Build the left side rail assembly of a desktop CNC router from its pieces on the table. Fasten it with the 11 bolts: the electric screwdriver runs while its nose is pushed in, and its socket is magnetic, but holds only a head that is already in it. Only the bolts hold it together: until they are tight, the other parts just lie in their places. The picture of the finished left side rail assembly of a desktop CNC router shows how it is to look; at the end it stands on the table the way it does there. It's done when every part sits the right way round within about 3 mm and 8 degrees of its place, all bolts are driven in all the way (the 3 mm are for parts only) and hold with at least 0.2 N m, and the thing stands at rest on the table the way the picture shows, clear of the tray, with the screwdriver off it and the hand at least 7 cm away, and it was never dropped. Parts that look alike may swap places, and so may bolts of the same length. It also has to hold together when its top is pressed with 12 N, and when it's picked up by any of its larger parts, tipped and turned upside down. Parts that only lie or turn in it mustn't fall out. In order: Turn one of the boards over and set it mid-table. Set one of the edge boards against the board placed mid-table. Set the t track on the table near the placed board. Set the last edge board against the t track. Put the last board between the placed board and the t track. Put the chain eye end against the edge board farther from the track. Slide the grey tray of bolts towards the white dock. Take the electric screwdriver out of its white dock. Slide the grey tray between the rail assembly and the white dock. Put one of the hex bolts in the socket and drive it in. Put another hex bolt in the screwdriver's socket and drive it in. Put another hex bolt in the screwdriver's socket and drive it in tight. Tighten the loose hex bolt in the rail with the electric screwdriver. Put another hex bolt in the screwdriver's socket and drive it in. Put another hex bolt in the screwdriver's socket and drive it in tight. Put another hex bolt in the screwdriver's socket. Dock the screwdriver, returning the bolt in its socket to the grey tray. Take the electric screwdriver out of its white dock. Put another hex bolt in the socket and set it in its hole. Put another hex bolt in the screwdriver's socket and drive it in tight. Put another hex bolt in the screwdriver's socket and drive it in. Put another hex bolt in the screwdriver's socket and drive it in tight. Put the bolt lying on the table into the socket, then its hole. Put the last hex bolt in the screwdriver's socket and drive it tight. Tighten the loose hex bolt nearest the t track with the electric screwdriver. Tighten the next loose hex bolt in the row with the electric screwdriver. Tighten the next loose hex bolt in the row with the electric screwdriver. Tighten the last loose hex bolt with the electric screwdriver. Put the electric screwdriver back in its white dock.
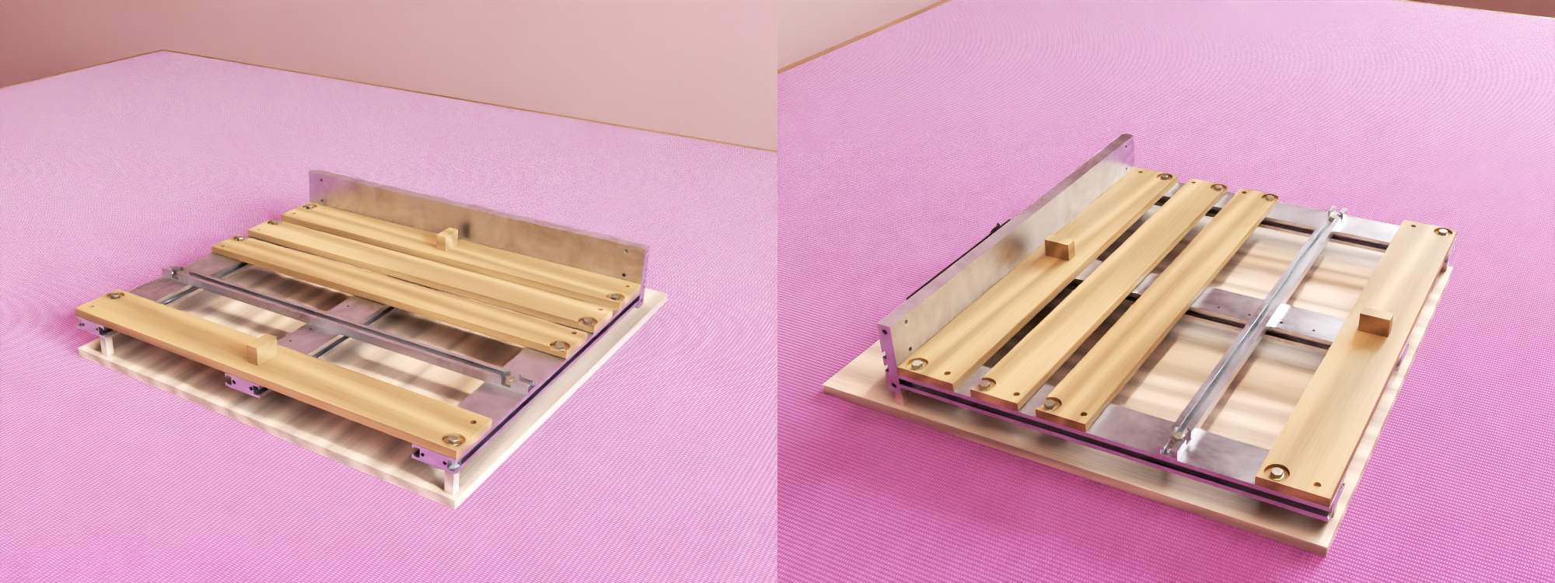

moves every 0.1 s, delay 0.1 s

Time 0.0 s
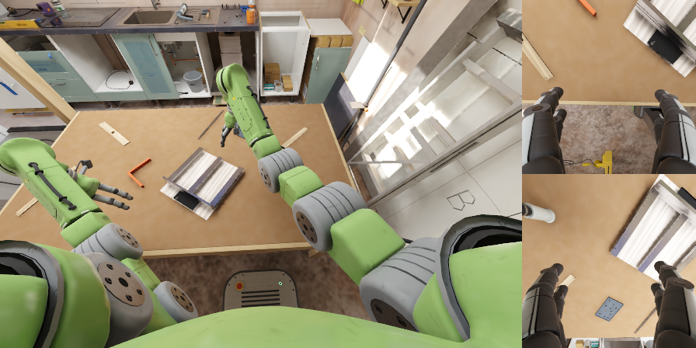C556 R479635382503600502400503496126t518426647i518574647m482574647r482426647e513594315 L364640313502600501600498503126t518574647i518426647m482426647r482574647e422596265 E497557

R502499498 L501499499
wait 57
R501497499501500500500
R501493502503500500500
R500488506506500501500
R500480512510500501500
R500473516514500501500
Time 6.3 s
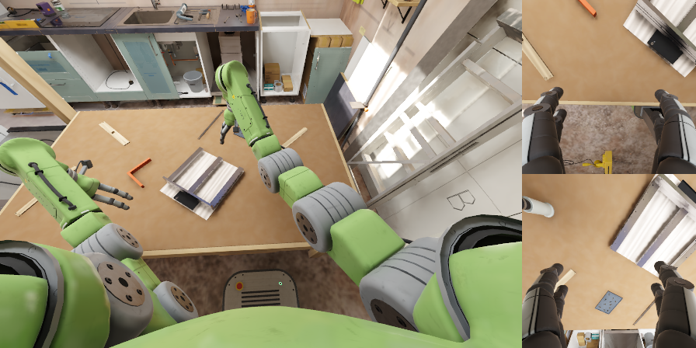C556 R479632385502600508400502496126t518426647i518574647m482574647r482426647e512594315 L364640313502600501600498503126t518574647i518426647m482426647r482574647e422596265 E497557

R500468518516500501500
R499467519517500501500
R500468519516500501500
R501473515514500501500
R501481511511500500500
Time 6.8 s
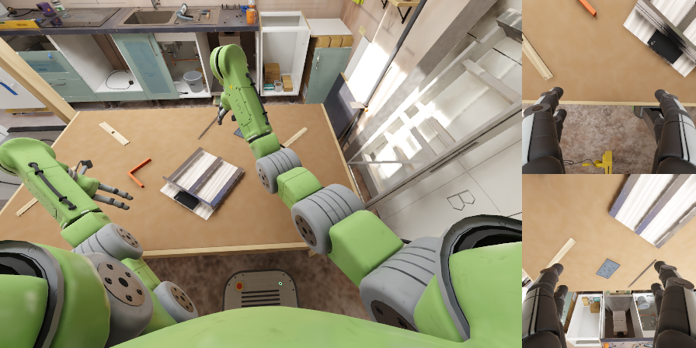C556 R478615397501593536400502496126t518426647i518574647m482574647r482426647e511593315 L364640313502600501600498503126t518574647i518426647m482426647r482574647e422596265 E497557

R501489506507500500500
hold
R502498499
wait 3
R501499499
hold
R503499500501500499500
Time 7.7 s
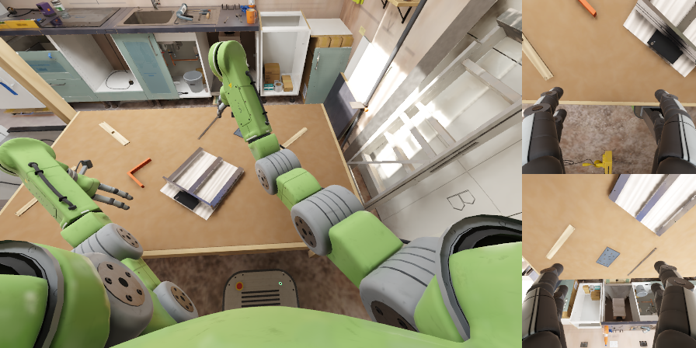C556 R478610400500590544400502497126t518426647i518574647m482574647r482426647e511594314 L364640313502600501600498503126t518574647i518426647m482426647r482574647e422596265 E497557

R506500501503500497500
R510502504504500495500
R515502507506500492500
R519501509508500489500
R522501511510499486500
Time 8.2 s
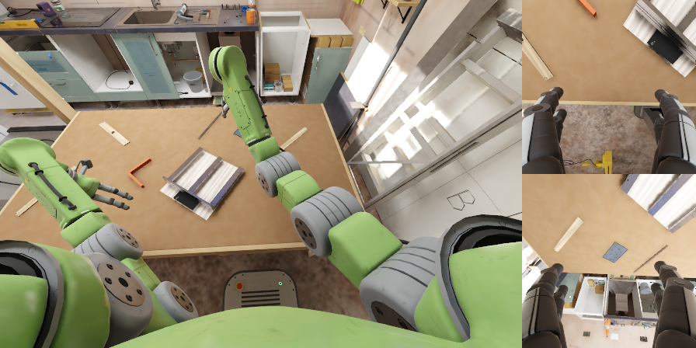C556 R483611403509586550401512497126t518426647i518574647m482574647r482426647e511595313 L364640313502600501600498503126t518574647i518426647m482426647r482574647e422596265 E497557

R526499512511499483500
R529495513513499480500
R531491512514498477500
R532487511515497473500
R531481509516497470500e503514486
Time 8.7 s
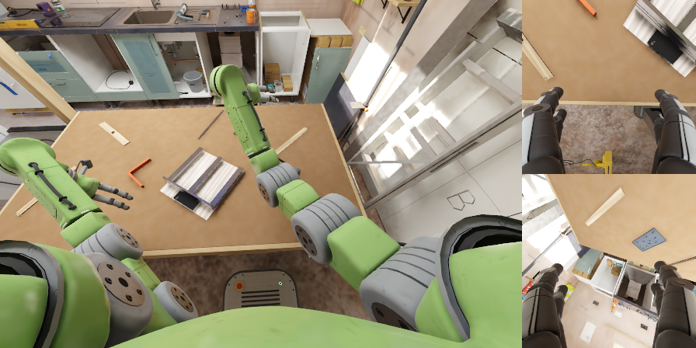C556 R498608410535565568412547500126t518426647i518574647m482574647r482426647e511602309 L364640313502600501600498503126t518574647i518426647m482426647r482574647e422596265 E497557

R528475506516496467500
R523468502516495463500
R515464497516495459500
R505458494516494457500e506517481
R496457491514493455500 Le499504501
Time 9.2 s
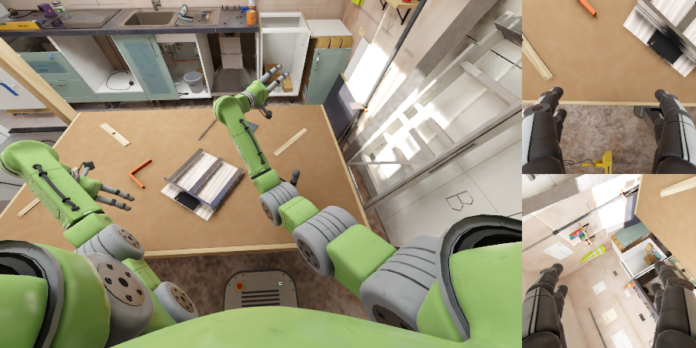C556 R510593413554511583460591514126t518426647i518574647m482574647r482426647e513614301 L364643313502600501600498503126t518574647i518426647m482426647r482574647e422597265 E497557

R490460490511493454500e511514483
R486466493508493454500
R486468499506493456500
R488477503503493458500e517506493
R489481505502493458500 Le499504501
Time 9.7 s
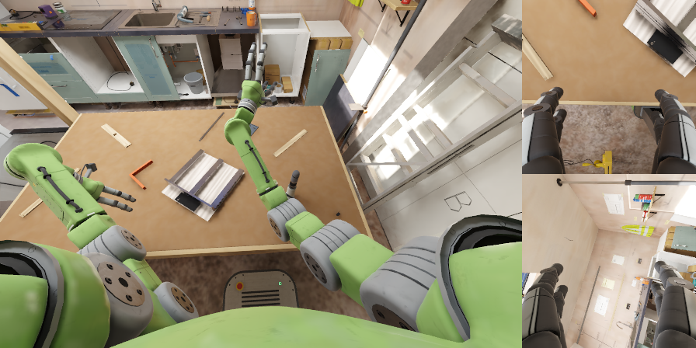C556 R502575411529462588536589527126t518426647i518574647m482574647r482426647e519624293 L364645313502600501600498503126t518574647i518426647m482426647r482574647e422599266 E497557

R489486504502493458500e519502495
R487491502503494458500
R485491498505494459500
R483496496505493459500e517499497
R482494494506492460500 Le499503501
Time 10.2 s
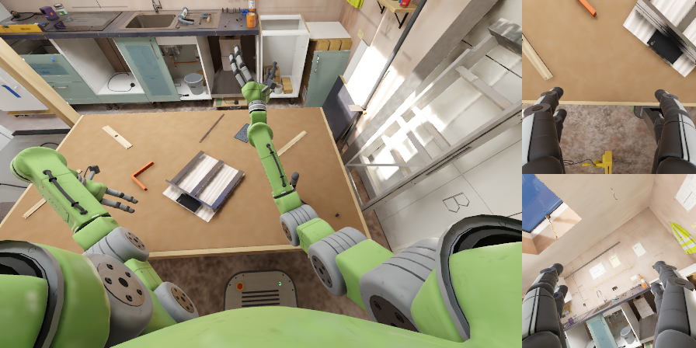C556 R492573412485452587585539536126t518426647i518574647m482574647r482426647e528628291 L364648313502600501600498503126t518574647i518426647m482426647r482574647e422603266 E497557

R481495492507491461500
R482498491508490462500
R485503490507490462500e511492506
R490508489507491462500
R495515488507491462500e511488505
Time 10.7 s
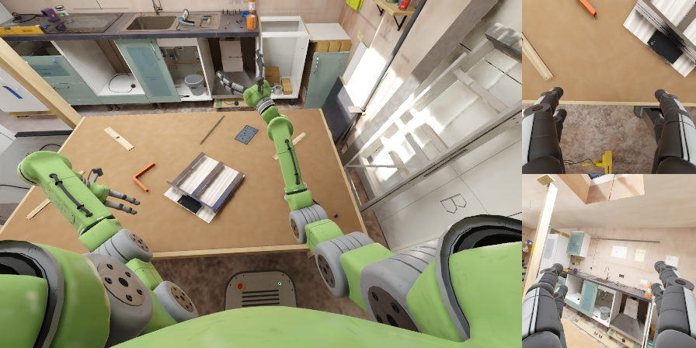C556 R481578408443469576582470550126t518426647i518574647m482574647r482426647e535629291 L364652313502600501600498503126t518574647i518426647m482426647r482574647e422607265 E497557

R500521487506491463500 Le499504501
R507524487505491464500e511488505
R514529487504492464500 Le500503501
R519528487504492464500e510486503
R525533487503492465500 Le500503501
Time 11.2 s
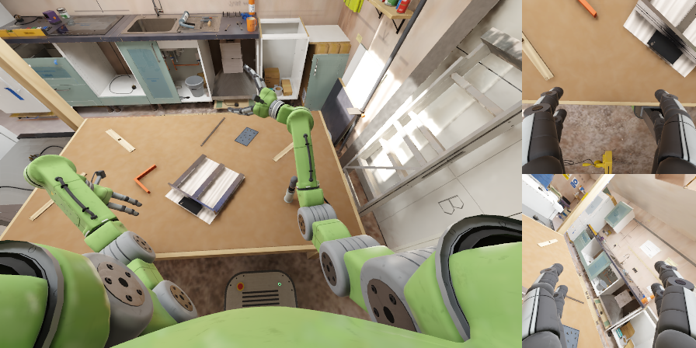C556 R483596401424509564536423553126t518426647i518574647m482574647r482426647e540628293 L364656313502600501600498503126t518574647i518426647m482426647r482574647e421610266 E497557

R531529487502492467500e510487503
R536532486500493468500 Le500503501
R540526486500493469500e509488502
R543527485499493470500
R545521486499493471500
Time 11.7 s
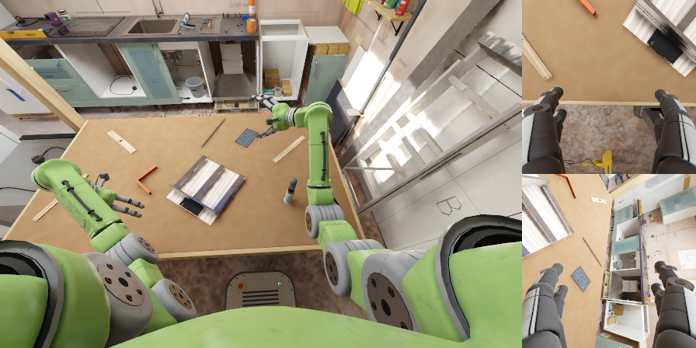C556 R501618394434551556479417551126t518426647i518574647m482574647r482426647e546628293 L364660313502600501600498503126t518574647i518426647m482426647r482574647e421615265 E497557

R545521486498494473500e507491502
R545515486498495475500 Le499504501
R545513485497495477500e506490500
R542511486496496479500 Le500503501
R540506487497496481500
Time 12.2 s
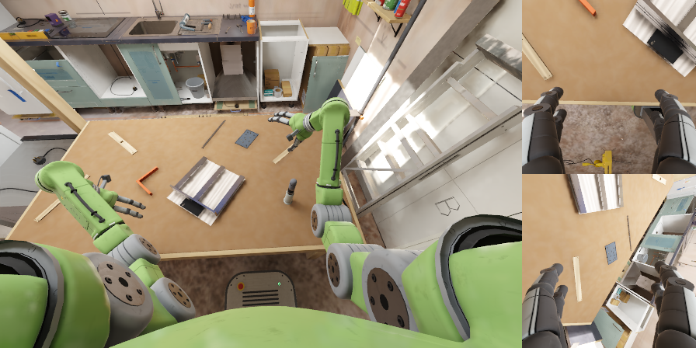C556 R526630386459578548440437549126t518426647i518574647m482574647r482426647e550627292 L364662313502600501600498503126t518574647i518426647m482426647r482574647e421617265 E497557

R537508487496496483500e504494500
R533503488497497485500
R529502489497498487500
R524501491497498489500
R520500493498498491500
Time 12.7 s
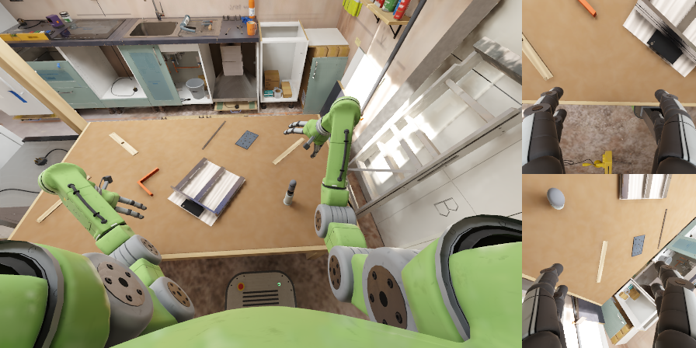C556 R544634380480589542422460548126t518426647i518574647m482574647r482426647e552625292 L364663313502600501600498503126t518574647i518426647m482426647r482574647e421618266 E497557

R515500494498499494500
R510499495499500496500
hold
hold
hold
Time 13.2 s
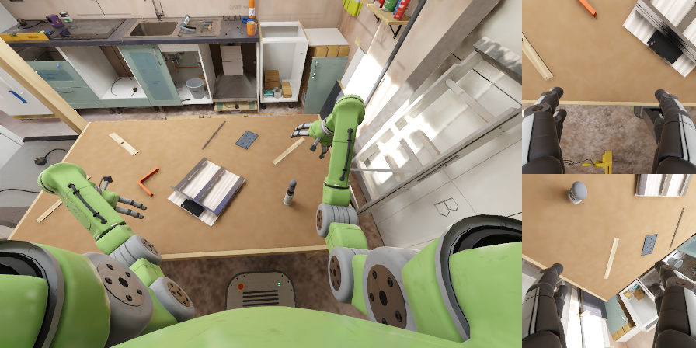C556 R550635378487591540418467548126t518426647i518574647m482574647r482426647e553624292 L364663313502600501600498503126t518574647i518426647m482426647r482574647e421618266 E497557

hold
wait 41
R501501499 L501501499
R501506499e500506502 L501506499
R501513499e500513502 L501512499e500514501
R501520499e500519502 L501519499e500520501
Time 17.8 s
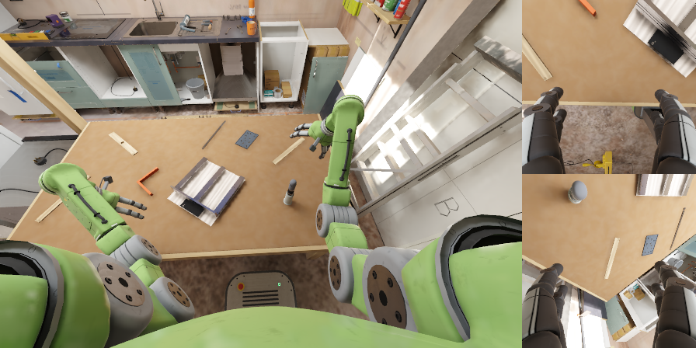C556 R550635378487591540418467548126t518426647i518574647m482574647r482426647e553623292 L364664313502600501600498503126t518574647i518426647m482426647r482574647e421617266 E497557

R501524499e500524502 L500523499e500525501
R501528499e500529502 L501528499e500529501
R500530499e500531502 L501530499e500532501
R500532499e500533501 L501533499e500534501
R501534499e500533501 L500533499e500534501
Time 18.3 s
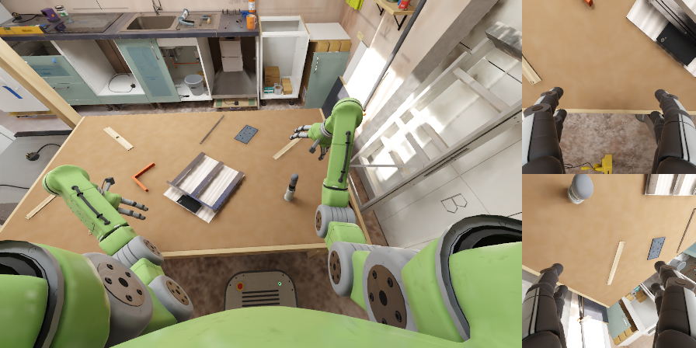C556 R550638378487591540418467548126t518426647i518574647m482574647r482426647e553626292 L364667313502600501600498503126t518574647i518426647m482426647r482574647e421619266 E497557

R501532499e500532501 L500532499e500533500
R501529498e500530502 L501529499e500531500
R501526498e500526502 L501525499e500527500
R501521499e500521502 L501521499e500522501
R500516499 L500515499
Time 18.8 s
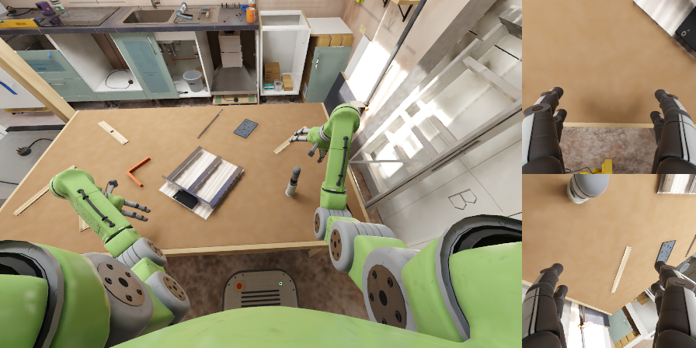C556 R550642378487591540418467548126t518426647i518574647m482574647r482426647e553630292 L364671313502600501600498503126t518574647i518426647m482426647r482574647e421624265 E497557

R500509498e500508501 L500508499e500509501
hold
hold
hold
R501501499
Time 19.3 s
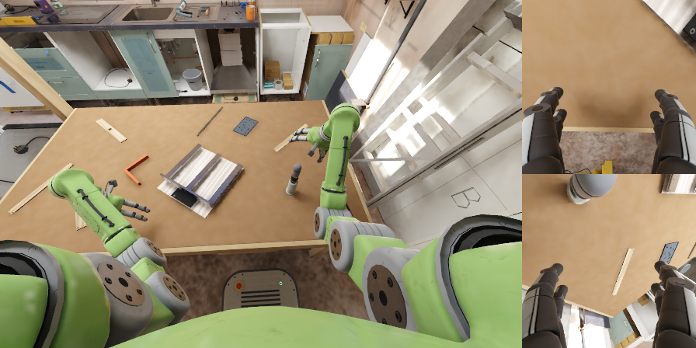C556 R550641378487591540418467548126t518426647i518574647m482574647r482426647e553631292 L364670313501600501600499503126t518574647i518426647m482426647r482574647e421625266 E497557

hold
hold
hold
hold
hold
hold
hold
hold
L501499499
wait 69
E503500
E522500
E552499
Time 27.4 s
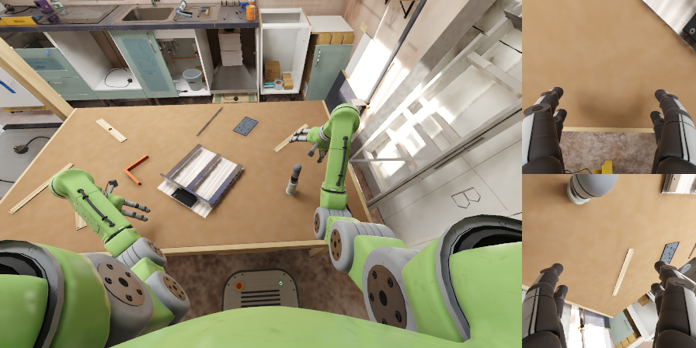C556 R550642378487591540419467548126t518426647i518574647m482574647r482426647e553631292 L364670314502600501600498503126t518574647i518426647m482426647r482574647e421625266 E497557

E584499
E603498
E603498
E581499
hold
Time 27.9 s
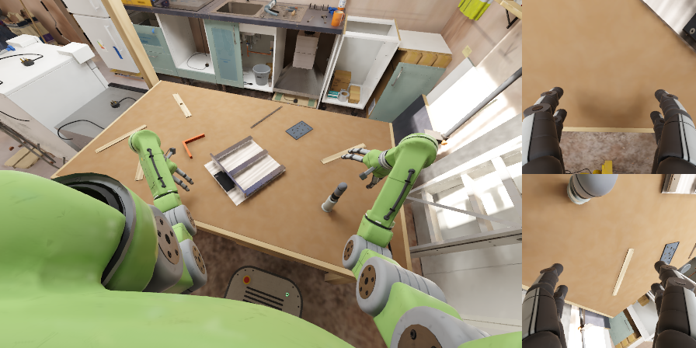C556 R604642346504591542444467576126t518426647i518574647m482574647r482426647e572631265 L407671360502600500593498463126t518574647i518426647m482426647r482574647e441625294 E520556

hold
hold
hold
hold
hold
hold
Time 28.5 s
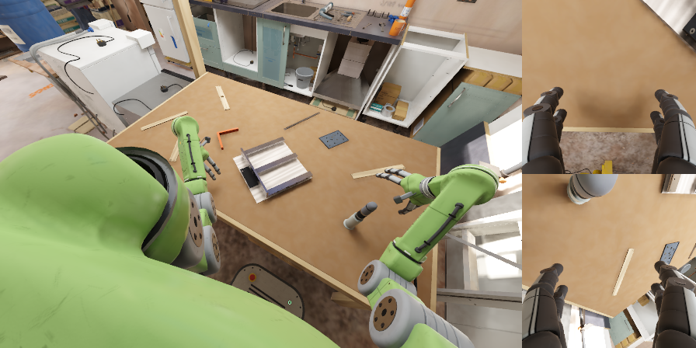C556 R621642327511591540458467584126t518426647i518574647m482574647r482426647e576631253 L430671374502600500586498448126t518574647i518426647m482426647r482574647e452625302 E530556

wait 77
E490500
E465502
E433504
E408506
E401507
E416506
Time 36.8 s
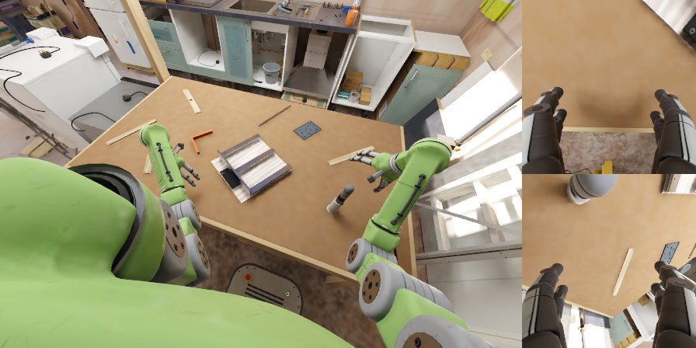C556 R597642352501591542440467573126t518426647i518574647m482574647r482426647e570631270 L400670355502600500595498469126t518574647i518426647m482426647r482574647e438625290 E517557

E447503
hold
hold
hold
hold
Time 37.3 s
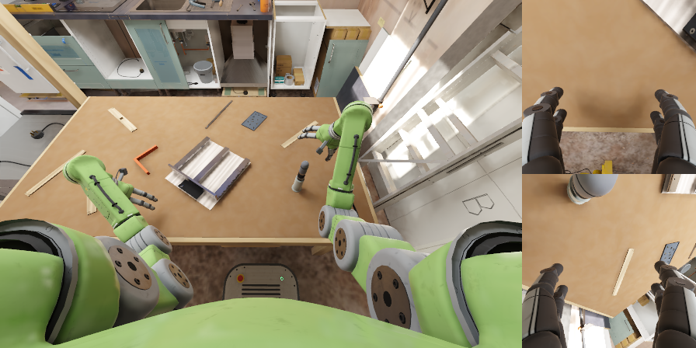C558 R558641376489591540421467552126t518426647i518574647m482574647r482426647e556631289 L368670321502600501600498498126t518574647i518426647m482426647r482574647e423625270 E500558

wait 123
R501499502
R501500509
R501500518
R501499526
R500499526500500500500
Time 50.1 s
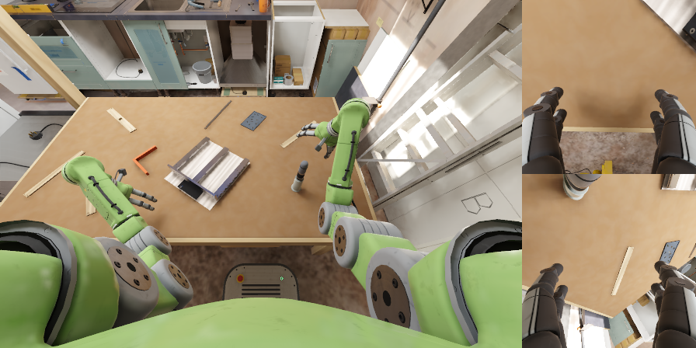C558 R557642380489591540421467552126t518426647i518574647m482574647r482426647e556629292 L368670321502600501600498498126t518574647i518426647m482426647r482574647e423625270 E500558

R500499521
R500498513
hold
hold
hold
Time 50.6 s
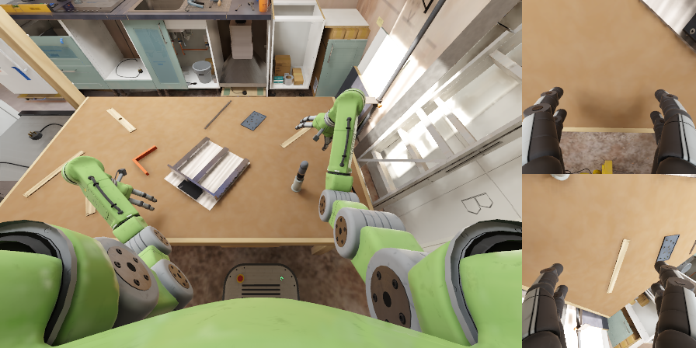C558 R557642390489591539421468552126t518426647i518574647m482574647r482426647e556624299 L368670320502600501600498498126t518574647i518426647m482426647r482574647e423625270 E500558

hold
hold
hold
B500504499
B499514494
R499499499 B499528488
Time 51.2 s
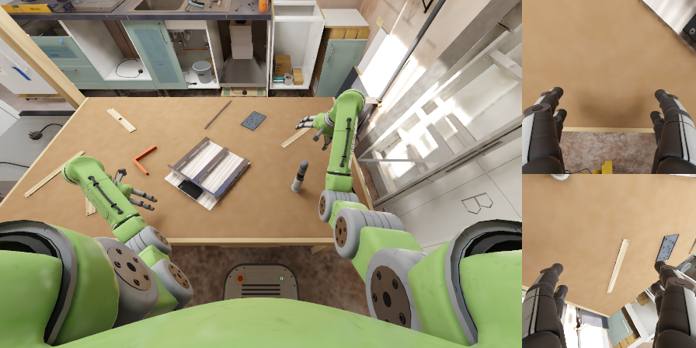C558 R557642390489591540421467552126t518426647i518574647m482574647r482426647e556624299 L368670321501600501600499498126t518574647i518426647m482426647r482574647e423625270 E500558

B498540484
B498547481
B498548481
B499543483
B499533487
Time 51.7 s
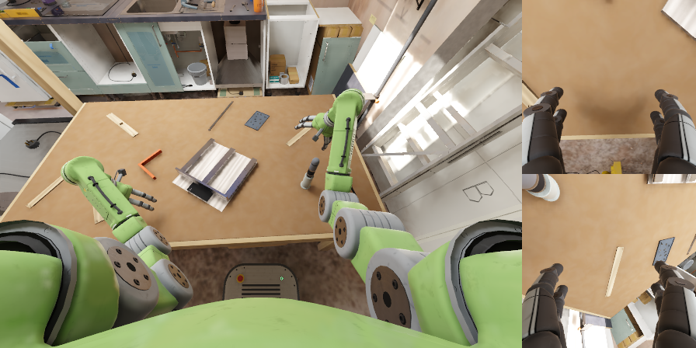C558 R557641390489591540421468552126t518426647i518574647m482574647r482426647e557624299 L368670321502600501600498498126t518574647i518426647m482426647r482574647e424625270 E500558

B499518492
B499508496
B498513494
B497526489
B495539484
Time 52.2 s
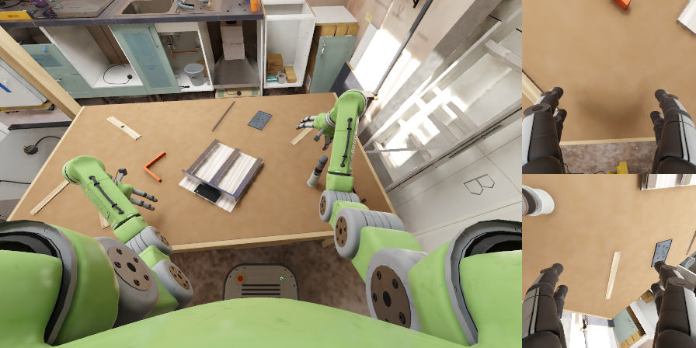C558 R557642390488591540421467552126t518426647i518574647m482574647r482426647e555624298 L368669320501600501600499498126t518574647i518426647m482426647r482574647e422625269 E500558

B494547482
B494548481
B495543483
B496532487
B498517492
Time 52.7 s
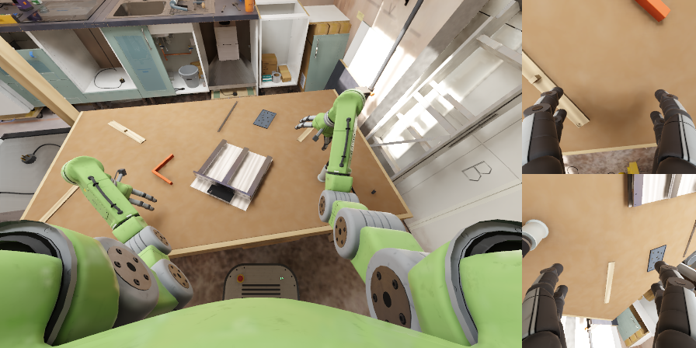C557 R558641390490591540421468552126t518426647i518574647m482574647r482426647e559624299 L370671321502600501600498498126t518574647i518426647m482426647r482574647e426625271 E500558

B499508495
B497513494
B494526489
B491539484
B489547482
